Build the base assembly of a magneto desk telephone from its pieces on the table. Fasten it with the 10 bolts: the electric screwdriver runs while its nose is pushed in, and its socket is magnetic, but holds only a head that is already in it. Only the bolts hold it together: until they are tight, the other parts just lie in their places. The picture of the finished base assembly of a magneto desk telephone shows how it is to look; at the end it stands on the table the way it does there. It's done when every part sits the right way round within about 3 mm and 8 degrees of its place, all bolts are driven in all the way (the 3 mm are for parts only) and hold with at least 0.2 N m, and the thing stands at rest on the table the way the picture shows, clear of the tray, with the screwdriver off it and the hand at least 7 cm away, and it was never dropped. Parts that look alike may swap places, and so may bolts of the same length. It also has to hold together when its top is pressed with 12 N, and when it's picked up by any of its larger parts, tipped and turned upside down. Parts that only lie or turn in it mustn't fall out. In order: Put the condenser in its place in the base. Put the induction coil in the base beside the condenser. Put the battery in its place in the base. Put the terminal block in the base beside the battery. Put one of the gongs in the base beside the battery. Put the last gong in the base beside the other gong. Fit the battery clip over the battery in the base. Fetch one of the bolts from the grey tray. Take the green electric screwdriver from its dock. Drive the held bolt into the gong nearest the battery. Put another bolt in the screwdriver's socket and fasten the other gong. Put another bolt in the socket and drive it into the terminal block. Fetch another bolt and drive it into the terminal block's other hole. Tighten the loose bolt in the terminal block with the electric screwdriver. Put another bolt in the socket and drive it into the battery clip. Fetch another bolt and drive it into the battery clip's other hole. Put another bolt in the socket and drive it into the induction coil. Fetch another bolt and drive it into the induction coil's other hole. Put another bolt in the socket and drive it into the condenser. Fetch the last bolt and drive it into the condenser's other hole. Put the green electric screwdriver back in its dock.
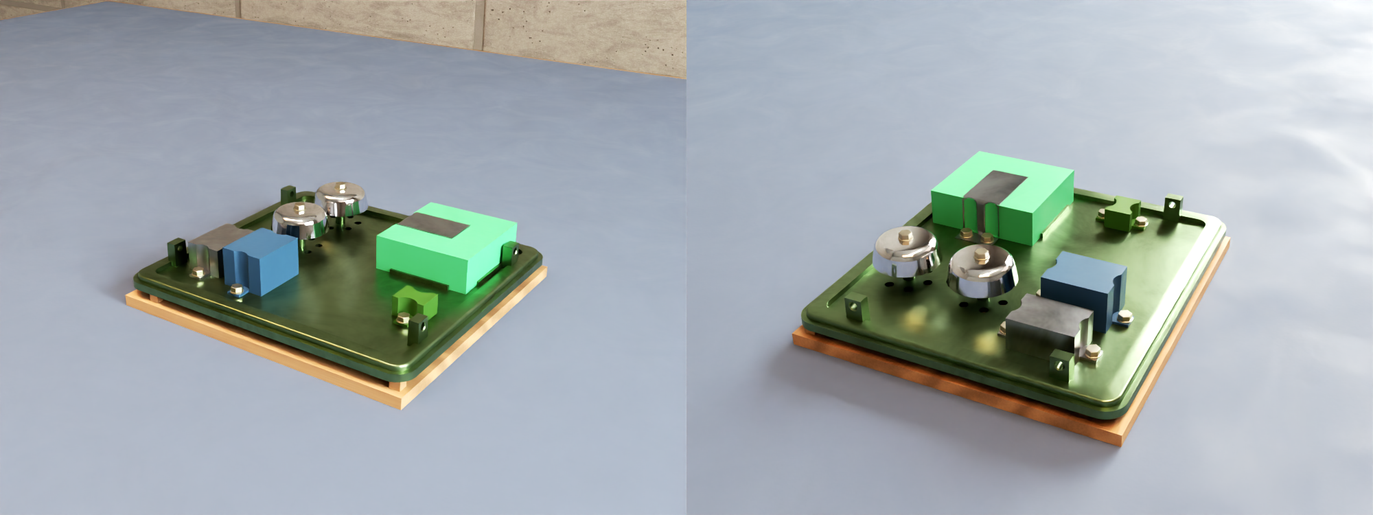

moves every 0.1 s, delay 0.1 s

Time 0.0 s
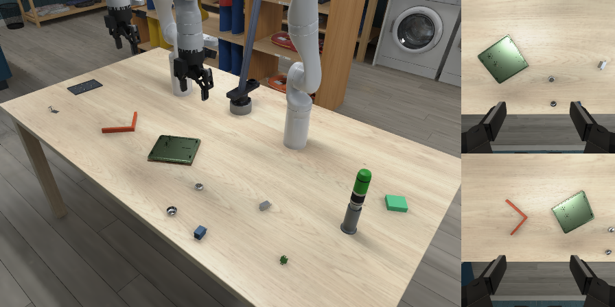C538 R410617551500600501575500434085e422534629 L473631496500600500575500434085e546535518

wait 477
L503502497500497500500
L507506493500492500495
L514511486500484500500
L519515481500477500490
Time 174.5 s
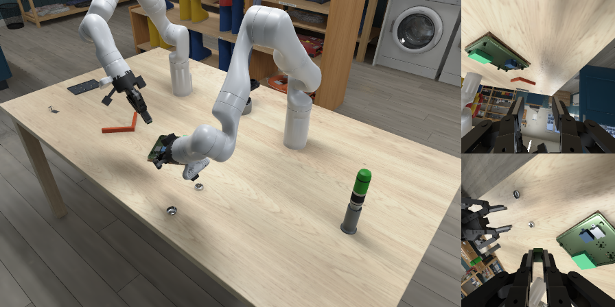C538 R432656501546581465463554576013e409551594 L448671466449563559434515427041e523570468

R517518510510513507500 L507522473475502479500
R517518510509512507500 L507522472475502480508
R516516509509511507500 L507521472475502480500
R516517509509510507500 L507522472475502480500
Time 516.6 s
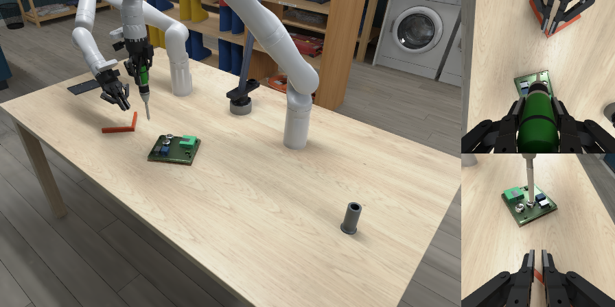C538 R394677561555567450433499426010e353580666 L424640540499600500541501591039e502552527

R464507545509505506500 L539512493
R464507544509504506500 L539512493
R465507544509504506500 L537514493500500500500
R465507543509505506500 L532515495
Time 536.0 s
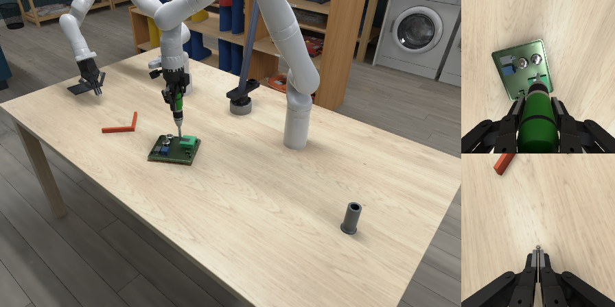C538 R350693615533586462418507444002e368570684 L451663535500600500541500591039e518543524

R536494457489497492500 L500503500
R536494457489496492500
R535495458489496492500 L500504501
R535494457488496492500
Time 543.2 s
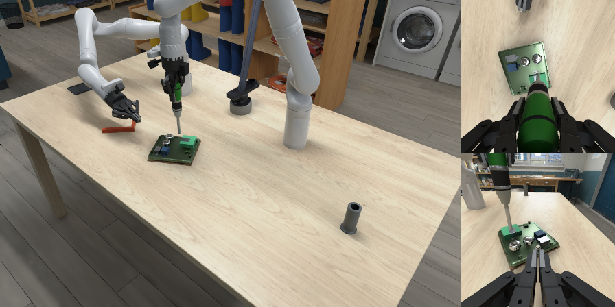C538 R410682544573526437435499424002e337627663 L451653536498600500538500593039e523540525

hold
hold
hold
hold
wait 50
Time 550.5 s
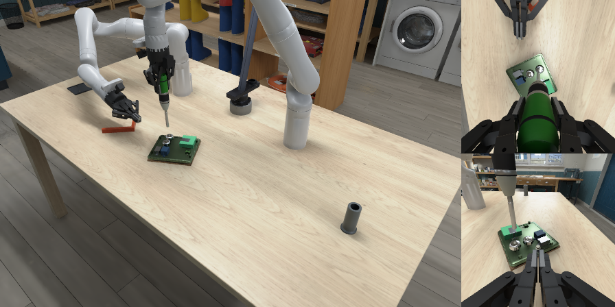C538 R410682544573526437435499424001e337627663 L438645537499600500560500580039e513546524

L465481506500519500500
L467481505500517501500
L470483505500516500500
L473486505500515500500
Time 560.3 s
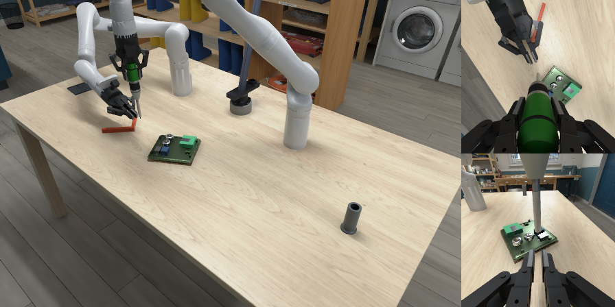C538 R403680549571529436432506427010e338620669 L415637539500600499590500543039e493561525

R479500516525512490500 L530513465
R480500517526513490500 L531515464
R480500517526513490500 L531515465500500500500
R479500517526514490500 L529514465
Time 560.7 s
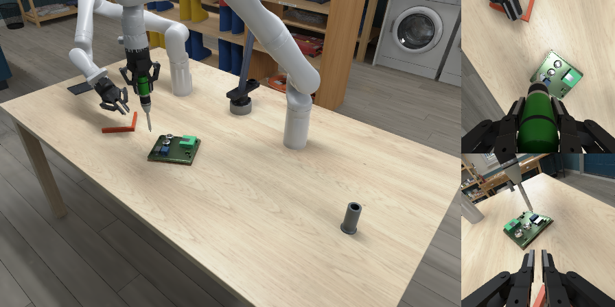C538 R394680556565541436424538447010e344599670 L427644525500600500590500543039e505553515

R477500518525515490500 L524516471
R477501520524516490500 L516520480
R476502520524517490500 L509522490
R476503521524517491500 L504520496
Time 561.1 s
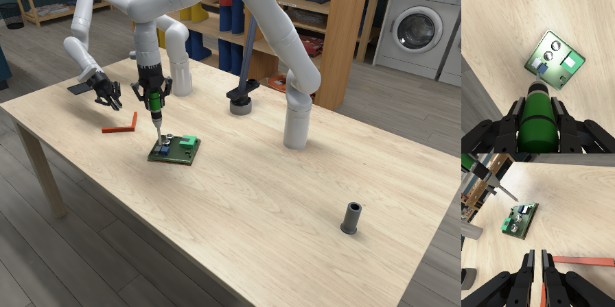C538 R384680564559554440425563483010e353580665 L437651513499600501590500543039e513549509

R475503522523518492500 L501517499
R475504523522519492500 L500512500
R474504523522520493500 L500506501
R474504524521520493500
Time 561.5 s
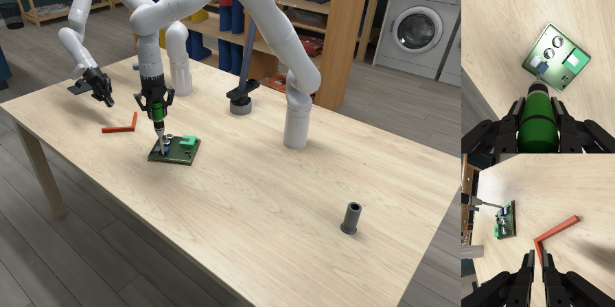C538 R374681574551566445435572526010e361568658 L438659512500600500590500543039e512551508

R473503525521520494500 L499499500
R474504527520521494500
R475503526519522494500
R473504528519523495500
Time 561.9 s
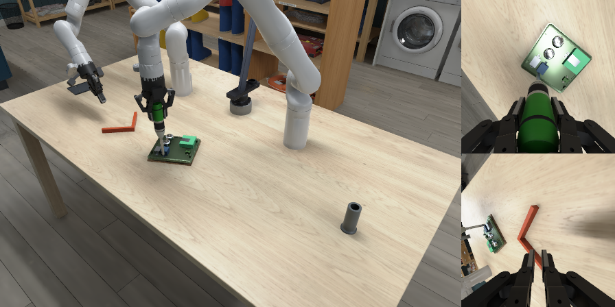C538 R364683583544576452453565559010e368560652 L438660512499600500590500543039e511551508

R473504528518523496500
R473504529518524496500
R473504530517525497500
R473504530516525498500
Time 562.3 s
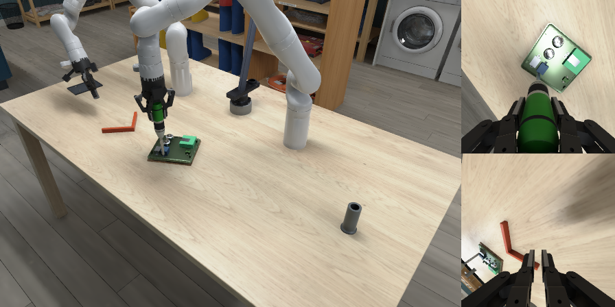C538 R352685597534585461488545588010e372556647 L438660512500600500590500543039e511551508

R473505531516526498500
R473504532515527498500
R473504533514527499500
R473505534514527500500
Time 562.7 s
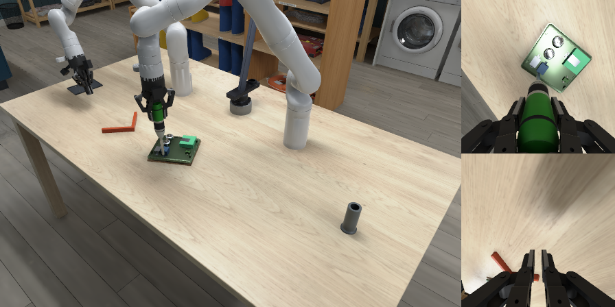C538 R342686608525592469520527594010e374555642 L438660512499600500590500543039e511551508

R475505532513528500500
R476506533513529501500
R476507534512529501500
R477507534511529502500
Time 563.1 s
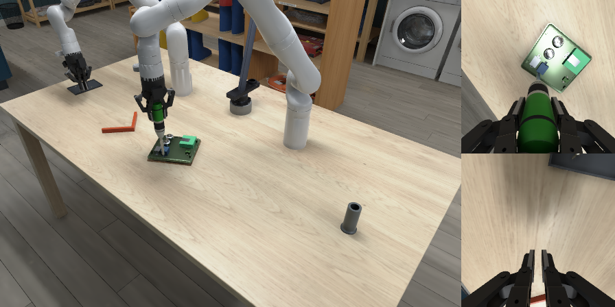C538 R329688625513597480562508578010e374555638 L438660512499600500590500543039e511551508

R477507535510529503500
R478507533510528503500
R479508532510527503500
R480509530509525503500
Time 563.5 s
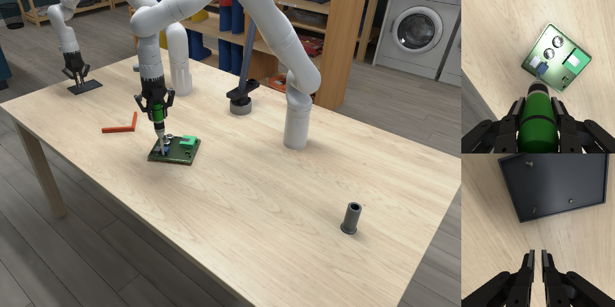C538 R320691639504599491589501546010e372557634 L438660512499600500590500543039e511551508

R485513524507520502500
R490520515505513501500
R495520507502506501500
R498515503501502501500
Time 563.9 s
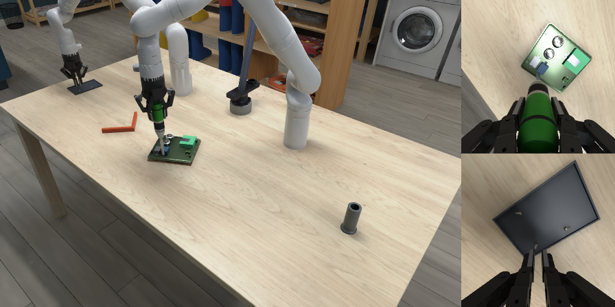C538 R313697649500600500598500518010e367563629 L438660512499600500590500543039e511551508

R499508502
hold
hold
hold
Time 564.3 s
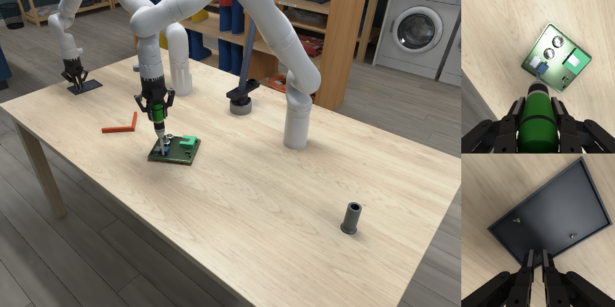C538 R313701650499600501599500516010e364565629 L438660512499600500590500543039e511551508

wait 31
R500501500
R500502499 L500500501
R500504499
R500504500 L500500502
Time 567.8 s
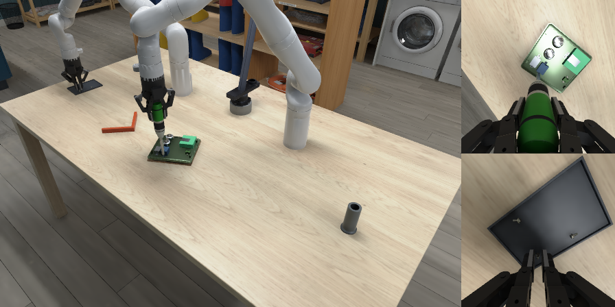C538 R313701650499600501599501516010e364566629 L438660512499600500590500543039e511551508

R500504500 L500500501
R500503500
R500503500 L500501500
hold
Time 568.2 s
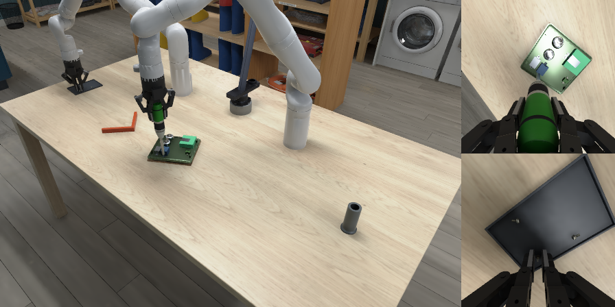C538 R313703650499600501599500516010e363566629 L438661512499600500590500543039e511551508

L501500501
R500500500500500500490 L500499502
hold
L500498501
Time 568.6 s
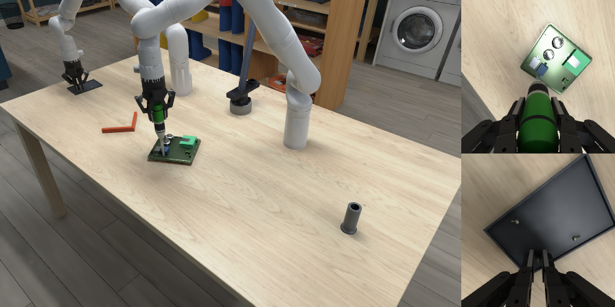C538 R313703650499600501599500516010e363567629 L438661513499600500590501543039e511551508

hold
hold
R496499503 L500499499
R493498506
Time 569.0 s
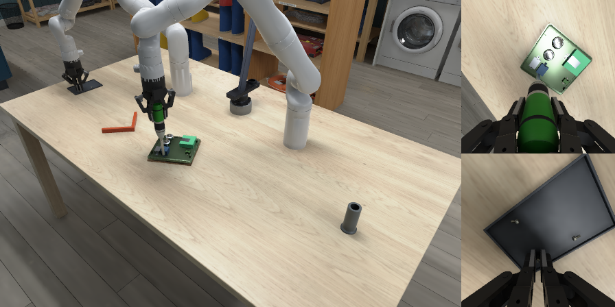C538 R313703650499600501599500516006e363567629 L438661513499600500590501543039e511551508

R492499507
R494501505 L500500500
R497502503
R499501501500500500514 L500501500
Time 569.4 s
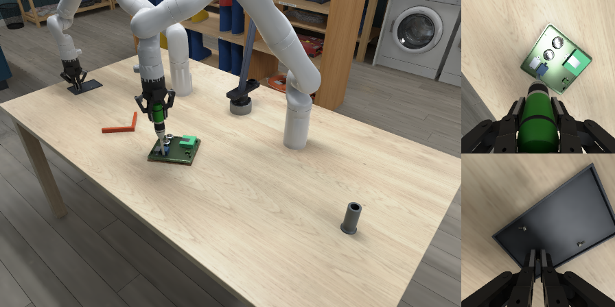C538 R310703652500600501599500516006e362568630 L438661513499600500590500543039e511551508

R500500500500500500505
hold
hold
hold
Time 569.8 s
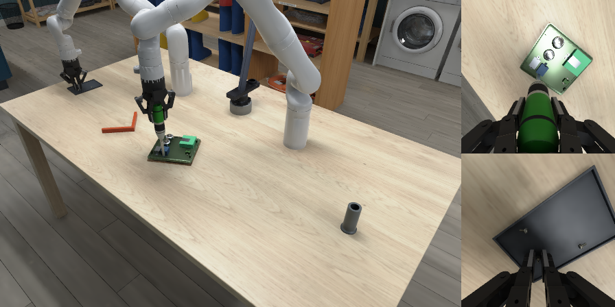C538 R310703652500600501599500516012e361568631 L438662513500600500590500543039e511551508

R499497500
R500494499
R500493496
R502495491500500500503
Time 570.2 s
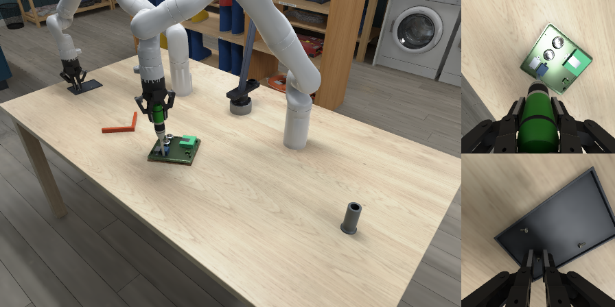C538 R310702652499600501599500516011e362568631 L438662513500600500590500543039e511551508

R502498490
R501499491
R501500495500500500494
hold
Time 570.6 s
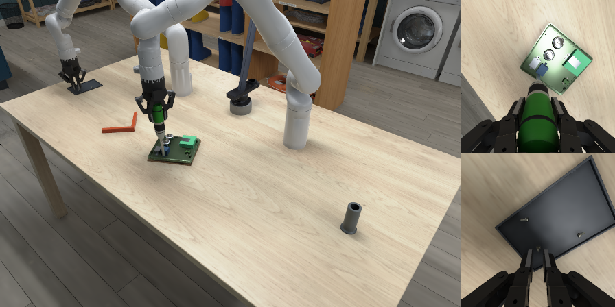C538 R310701649499600501599500516014e363567628 L438662513499600500590500543039e511551508

R500500500
hold
hold
hold
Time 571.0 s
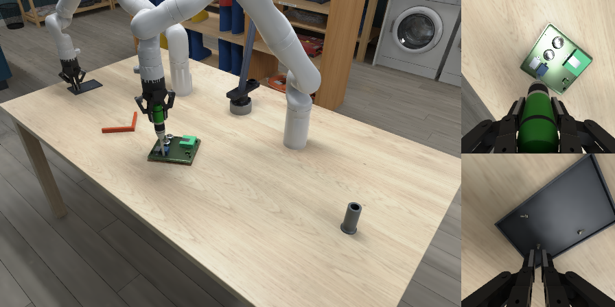C538 R310701648499600501599501516008e364567628 L438662513499600500590500543039e511551508

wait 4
Re499502495
hold
hold
hold
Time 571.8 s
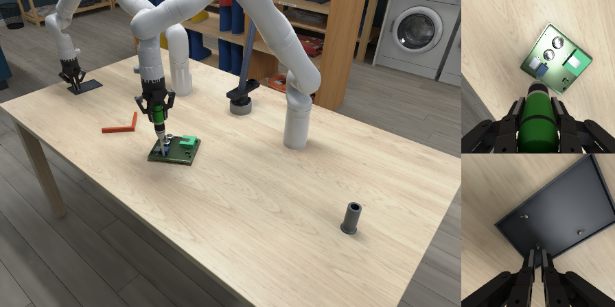C538 R310701648499600501599500516008e363567627 L438662513499600500590500543039e511551508

hold
hold
hold
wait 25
R500500500500501500500
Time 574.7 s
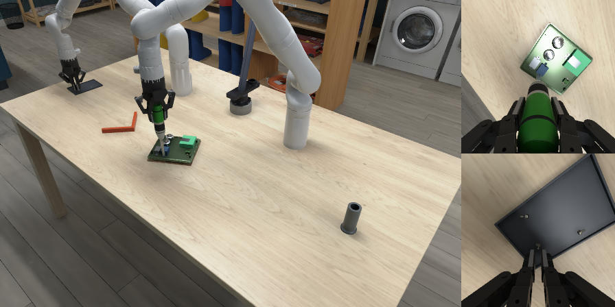C538 R310701648499600501599500516008e363567627 L438662513499600500590500543039e511551508

R500501500499504500500 L500499500
R500502500499506500500 L500500500
R500504501
R500505500
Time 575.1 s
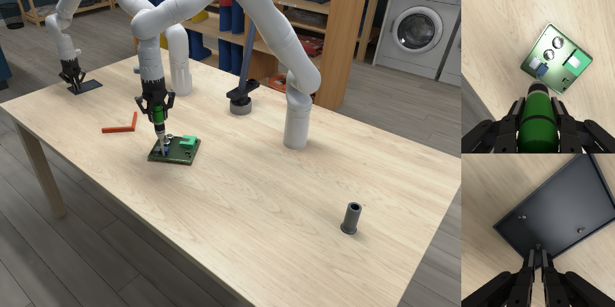C538 R310702648499600500599501510008e363567627 L438662512500600500590500543039e511551508

R501505500 L500500500
R501503500
R500502500
hold
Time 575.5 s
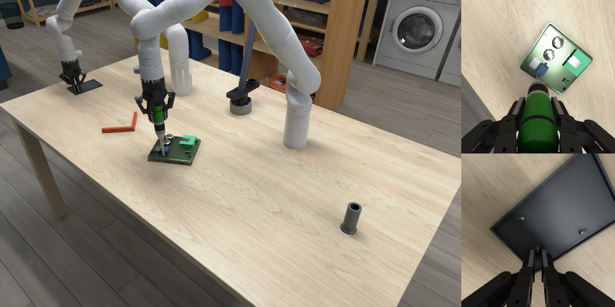C538 R311703648499600500599501510008e362568627 L438662513500600500590500543039e511551508

hold
R500500500500500500495
hold
hold
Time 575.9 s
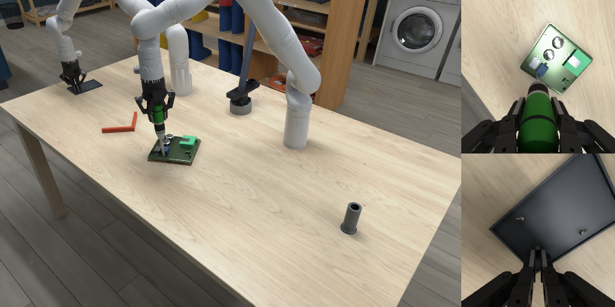C538 R311703648499600500599500510002e362568627 L438662512500600500590500543039e511551508

hold
hold
hold
hold
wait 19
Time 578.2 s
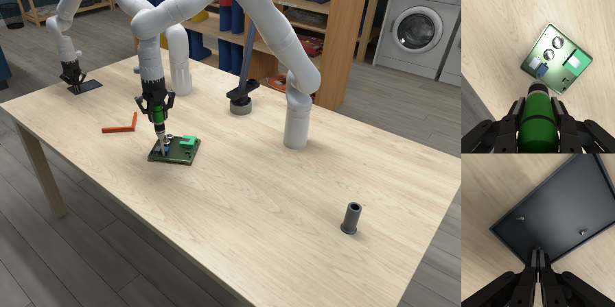C538 R311703648499600500599500510002e362568627 L438662512500600500590500543039e511551508

hold
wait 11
R500497500 L500501500
R501491498500499499500 L500503500
R504485494498495499500 L500504500
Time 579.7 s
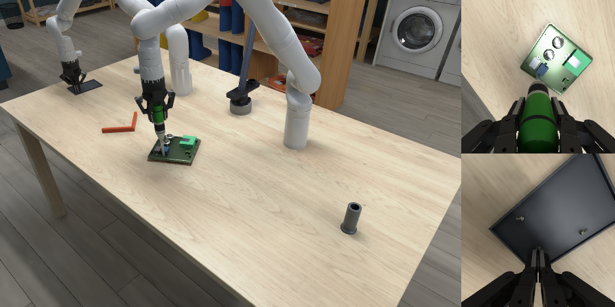C538 R311703648500600500599500510002e362568627 L438662512500600500590500543039e511551508

R511486484495486499500 L500505500
R518489476493479498500
R524491469491473497500
R525491468491471497500
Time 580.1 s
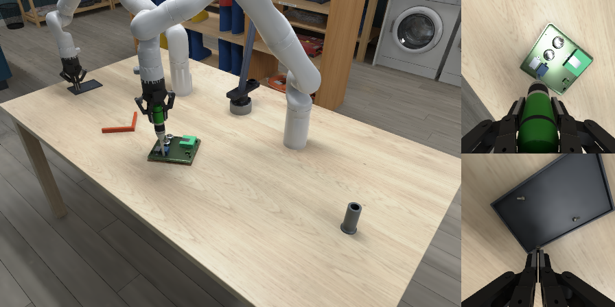C538 R315698642502600494596499528002e366563629 L438662512500600500590500543039e510552508

R527492466490470497500
R527493464489470497500
R526492466489471498500 L500504500
R528493466488471498500
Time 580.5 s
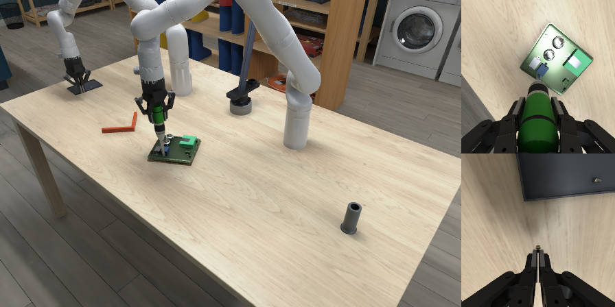C538 R326694628511598483575503566002e370559634 L438663512500600500590500543039e510552508

R529494465487471499500
R529493467487472500500
R529493467486472500500 L501504500
R530495467485472501500
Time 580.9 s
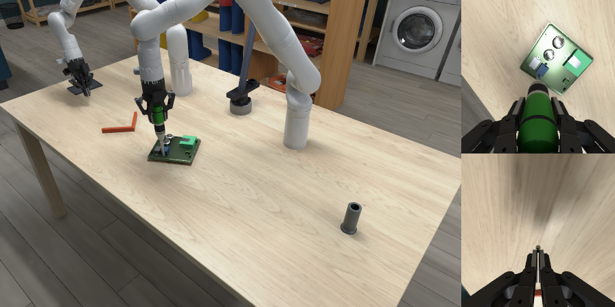C538 R337691613521594473541516590002e371557638 L438663512500600500590500543039e510552508

R529496467484473502500
R530496466483474502500
R529495467482474502500 L500504500
R530495468481474503500
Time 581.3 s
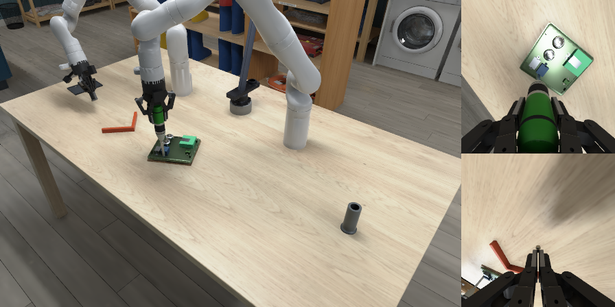C538 R350689599532588464503538593002e370558642 L438663512499600500590500543039e510551508

R531496469481475504500
R531496469480476505500
R530496470479477506500 L501504500
R530496471479478506500
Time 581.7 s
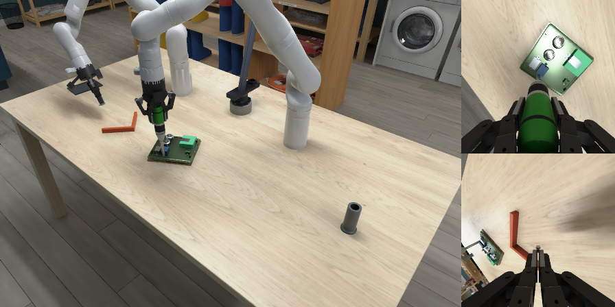C538 R363687585542579455467560573002e367561647 L438663512500600500590500543039e510552508

R530496472478479506500
R530496472477479507500
R528496474477480508500
R528496474476481508500 L500504500
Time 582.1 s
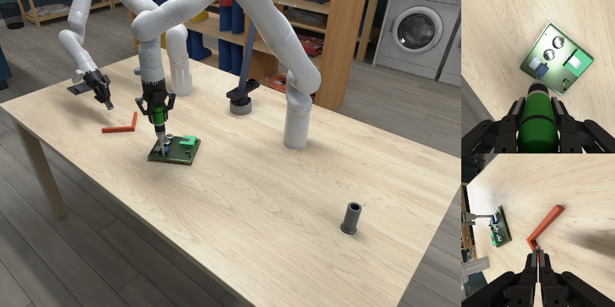C538 R375686573551568447442573537002e360568653 L438663512499600500590501543039e510551508

R527497476476482509500
R527498477475483509500
R525497477474485510500
R525498479474485510500
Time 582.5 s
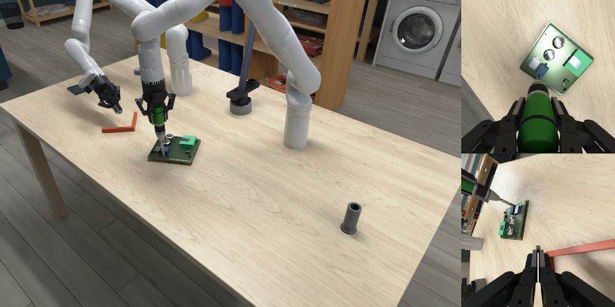C538 R387684562559555441428569493002e352580659 L438663512499600500590500543039e510552508

R525498480474486510500
R523499480474487510500
R523499481474487511500
R522499482475487511500
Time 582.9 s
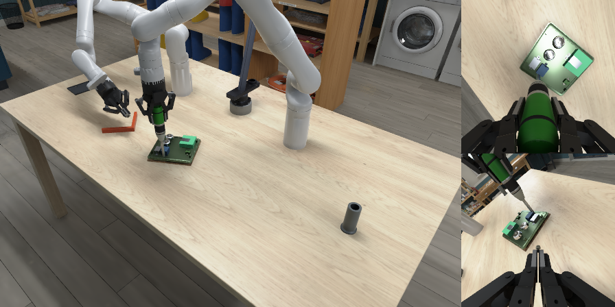C538 R396683554564543436425551459002e343600665 L438663512499600500590500543039e510552508

R520499484476489510500
R518499485478490508500 L500503500
R515500488482492507500 L500502500
R511500491487494505500 L500500500
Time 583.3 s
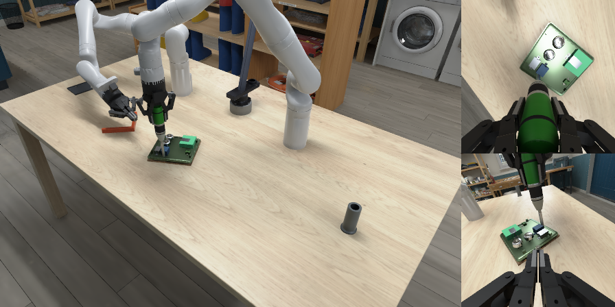C538 R406683546571528435430516430002e338621665 L438663512499600500590500543039e510552508

R507500494491496503500 L500500500
R505500497495498502500 L500499500
hold
hold
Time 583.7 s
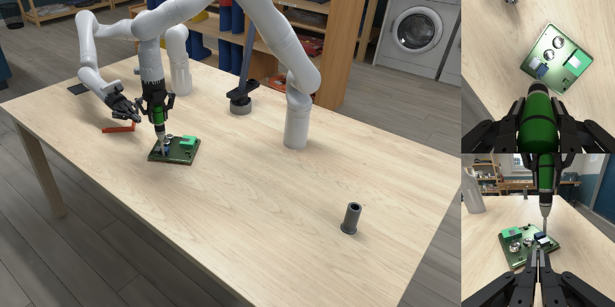C538 R410683543573523436434501425002e336630664 L438663512500600500590500543039e510552508

R500500500500500500500
hold
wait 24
L500500500500498500500
L500499500500496500500
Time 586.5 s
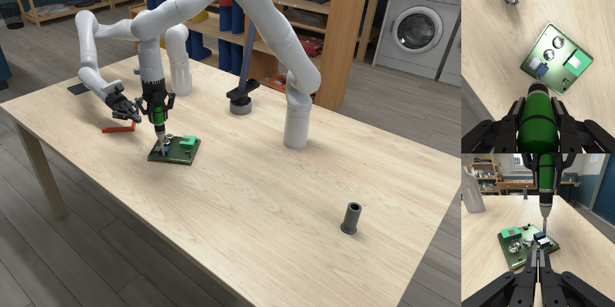C538 R410683543573523436434500425002e336630664 L438663512500600500590500543039e510552508

hold
L500498500500499500500
L500497500
L500496500
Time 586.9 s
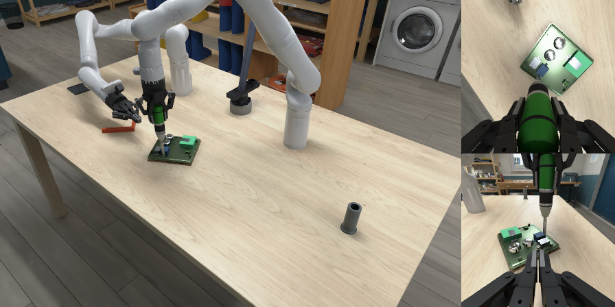C538 R410683543573523436434500425002e336630664 L438663512499600500588500547039e510551508

L500495500
L500493500
L500491500
L500490500
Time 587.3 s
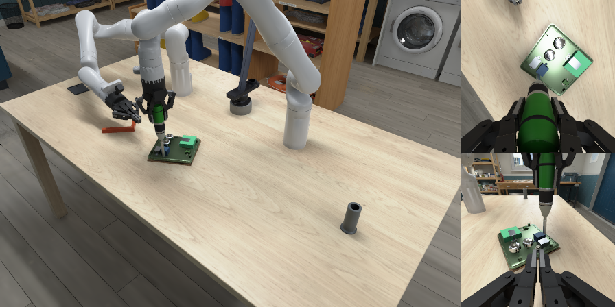C538 R410683543573523436434500425002e336630664 L438662512499600500588500547039e511551508

L500487500
L499483500
L500483500
L500485500
